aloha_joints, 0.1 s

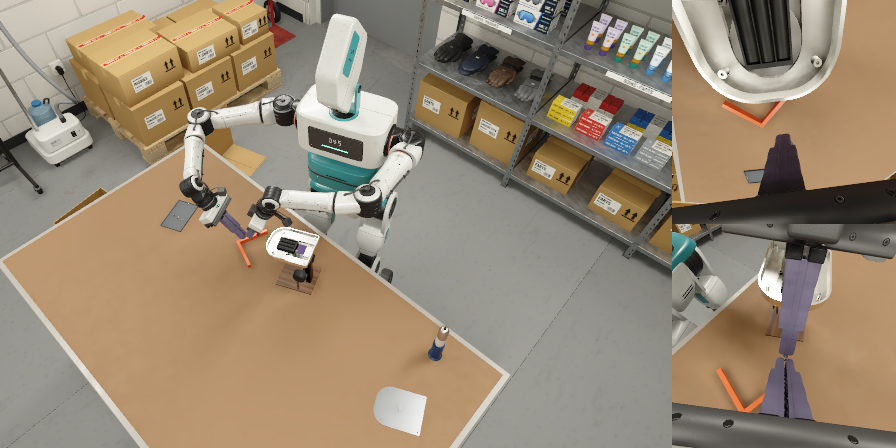R joints 81 63 -85 93 -61 74 108, 459 -230 188, -7 57 -82, 99 11 0, 2. L joints 94 -4 -97 74 -81 59 -7, 455 -198 204, 5 -43 -90, 99 11 0, 0. Torso joints 378. Base. Camera 1301 498 1615, -56 -24 -79, -39 92 0
[1.646, -0.071, -1.684, 1.288, -1.413, 1.036, -0.124, 0.00, 1.411, 1.099, -1.490, 1.621, -1.068, 1.292, 1.879, 0.01, 0.378, 0.000, 0.000, 0.000]

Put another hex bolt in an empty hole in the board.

[1.642, -0.074, -1.686, 1.281, -1.415, 1.034, -0.128, 0.00, 1.411, 1.098, -1.490, 1.620, -1.068, 1.292, 1.879, 0.00, 0.378, 0.000, 0.000, 0.000]
